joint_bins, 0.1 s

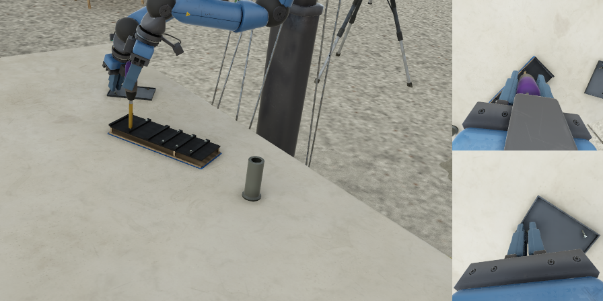R joints -11 5 69 -20 -78 -77, 442 -224 30, 2 -35 -94, -100 -5 0, 11. L joints -14 10 89 6 -80 -19, 554 74 174, 30 -18 -94, -54 -84 -1, 37. Torso joints 816. Base. Camera 1222 1280 735, -57 -67 -48, -79 61 9

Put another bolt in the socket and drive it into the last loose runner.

128 128 128 128 128 128 29 128 128 126 128 129 128 75 128 128 128 128
